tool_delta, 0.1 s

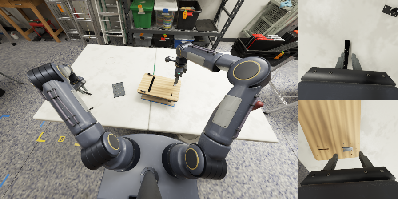R 201 538 511, 6 100 2, 27 -3 96, 67. L -534 663 486, 0 100 0, -38 0 -93, 22. Base. Camera 694, 0 85 52, 100 0 0

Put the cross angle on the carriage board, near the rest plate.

R500500500500500500500 L500501512500500500500
